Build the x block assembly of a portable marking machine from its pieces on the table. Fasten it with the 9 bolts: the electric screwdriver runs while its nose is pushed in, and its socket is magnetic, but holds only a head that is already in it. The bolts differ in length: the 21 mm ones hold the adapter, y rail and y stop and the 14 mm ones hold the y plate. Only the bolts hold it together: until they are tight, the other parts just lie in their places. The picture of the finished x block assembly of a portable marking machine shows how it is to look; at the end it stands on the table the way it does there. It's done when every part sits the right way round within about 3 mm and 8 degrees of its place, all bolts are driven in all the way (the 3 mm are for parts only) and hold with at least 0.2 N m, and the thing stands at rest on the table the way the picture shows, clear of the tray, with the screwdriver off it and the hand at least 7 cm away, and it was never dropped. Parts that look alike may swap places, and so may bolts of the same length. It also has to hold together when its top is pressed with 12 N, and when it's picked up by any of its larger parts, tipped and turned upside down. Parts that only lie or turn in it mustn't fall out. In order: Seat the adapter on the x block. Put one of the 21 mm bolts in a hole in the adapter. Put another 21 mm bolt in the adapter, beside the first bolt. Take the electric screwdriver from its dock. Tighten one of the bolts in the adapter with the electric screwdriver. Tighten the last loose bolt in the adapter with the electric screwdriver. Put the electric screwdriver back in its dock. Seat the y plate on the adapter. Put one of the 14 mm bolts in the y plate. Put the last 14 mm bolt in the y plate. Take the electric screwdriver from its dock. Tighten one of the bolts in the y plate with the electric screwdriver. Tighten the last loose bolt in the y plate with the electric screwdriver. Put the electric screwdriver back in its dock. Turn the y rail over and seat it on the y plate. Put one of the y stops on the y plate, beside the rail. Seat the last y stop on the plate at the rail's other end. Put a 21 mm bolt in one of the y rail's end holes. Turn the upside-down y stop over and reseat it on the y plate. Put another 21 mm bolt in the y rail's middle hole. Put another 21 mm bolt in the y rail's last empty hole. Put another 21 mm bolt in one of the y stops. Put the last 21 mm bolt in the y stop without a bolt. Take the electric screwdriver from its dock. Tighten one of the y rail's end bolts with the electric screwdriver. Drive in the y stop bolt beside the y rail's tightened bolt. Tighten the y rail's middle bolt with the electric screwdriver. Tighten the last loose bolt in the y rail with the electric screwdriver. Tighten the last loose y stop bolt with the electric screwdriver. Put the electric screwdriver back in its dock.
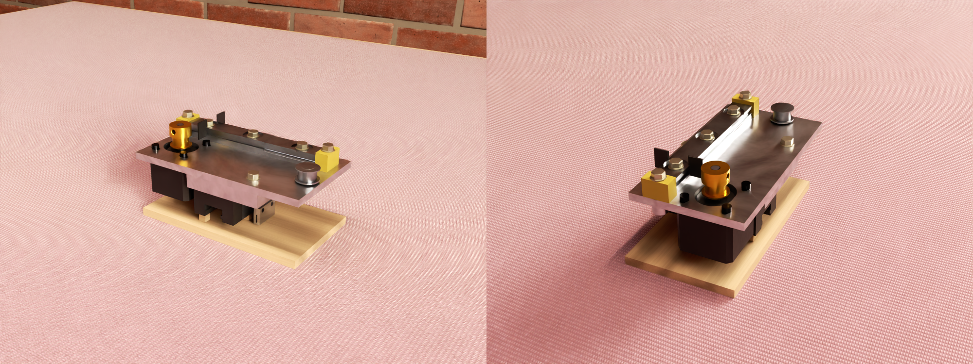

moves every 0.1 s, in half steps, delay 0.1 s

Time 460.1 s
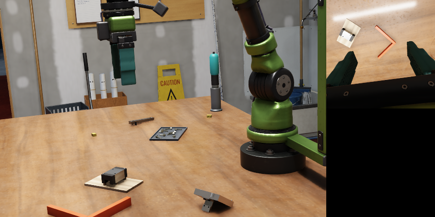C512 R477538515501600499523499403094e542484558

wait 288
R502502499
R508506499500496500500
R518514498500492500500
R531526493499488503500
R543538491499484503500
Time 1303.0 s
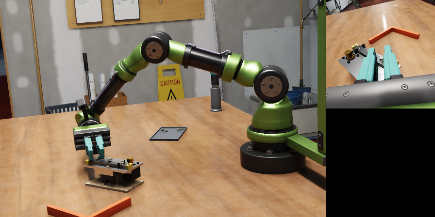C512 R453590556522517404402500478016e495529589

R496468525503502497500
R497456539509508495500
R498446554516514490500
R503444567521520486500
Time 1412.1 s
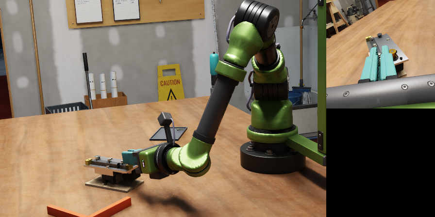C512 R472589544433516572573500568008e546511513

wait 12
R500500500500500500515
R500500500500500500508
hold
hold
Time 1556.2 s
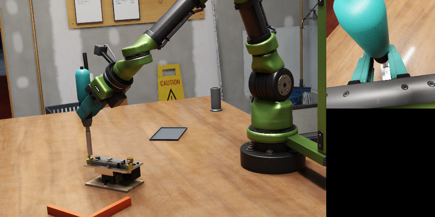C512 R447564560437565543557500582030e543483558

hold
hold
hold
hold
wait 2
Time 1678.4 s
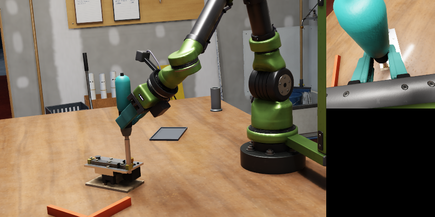C512 R473568544437564544557500582030e551481560

hold
R503510501
hold
hold
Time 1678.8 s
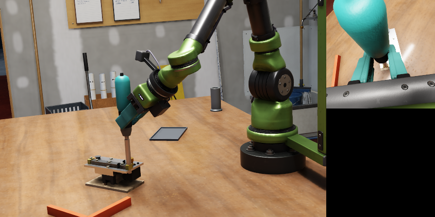C512 R473568544437564544557500582030e551481560

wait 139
R499494503
R496470499
R494460500
R495462498
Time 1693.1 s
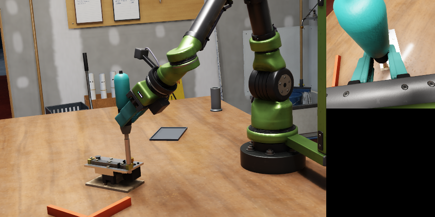C512 R472565544438565544557499582030e552480561

R500470506
R502468518500504500500
R503464539500508500500
R506464557500512500500
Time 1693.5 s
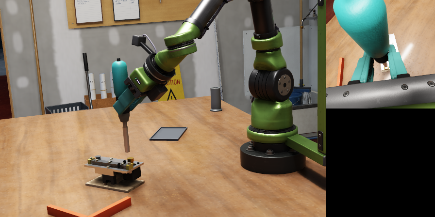C512 R472558545439566544558499582030e556479565

R511472577500516500500
R512480593500520500500
R512486600500522500500
R515486601500522500500
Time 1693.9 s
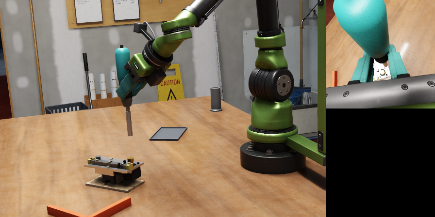C512 R474552561444566550566500575030e562478571

R518486602500520500500
R519488601500520500500
R521490599502520499500
R521492601502520499500
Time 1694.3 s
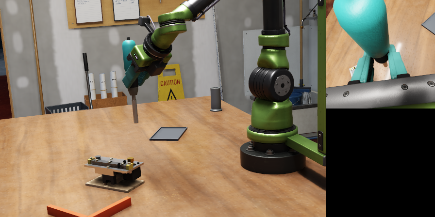C512 R477550582452567557577500564030e569478576

R521494601500520500500
R521494601500520500500
R523492600501520502500
R523492598501518502500
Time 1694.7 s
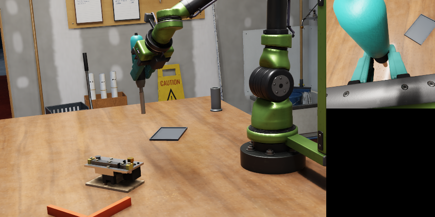C512 R481549604462567564586500552030e573478578

R524492597500518500500
R527494599502518499500
R531496599502520499500
R533498597503520501500
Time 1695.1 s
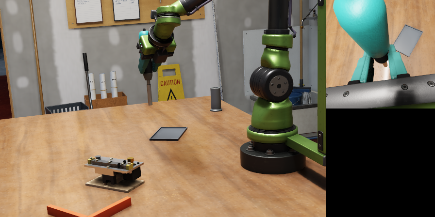C512 R486548625471567568592500540030e574479578

R534498594501518502500
R535498596500518500500
R536498595500518500500
R538500593502518499500
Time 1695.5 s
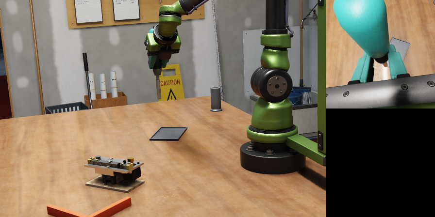C512 R493548646480567572596500526030e571478578

R537500591503518501500
R537498591503518501500
R539496592501518502500
R543498595500518500500
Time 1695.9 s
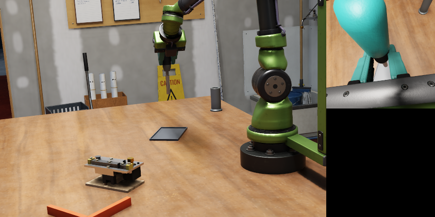C512 R501548666490566574599501513030e562478578

R545500594502518499500
R543500591502518499500
R543502589503516501500
R544502588503516501500
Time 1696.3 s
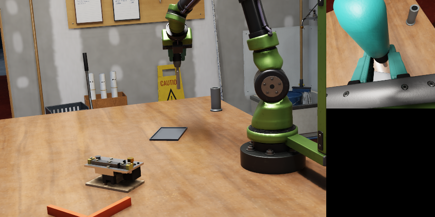C512 R511548686500566575600501500030e549480582

R548504587502518499500
R550504586502518499500
R551506584502518499500
R553506583503518501500
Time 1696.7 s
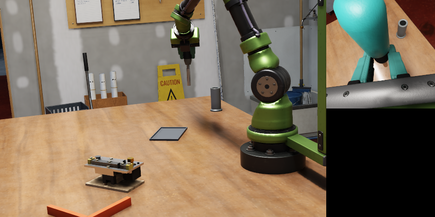C512 R521549705510566575599500487030e539485593

R556508584503518501500
R558510583502518499500e485540569
R556512580500516500500e478548568
R555514576502516499500e475556566
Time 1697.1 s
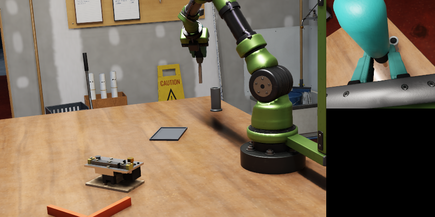C512 R533551723520565573596500473030e535493607

R550516569503516501500e479558561
R543518559503514501500e484556555
R530522542502508499500
R516526526502504499500e486536526
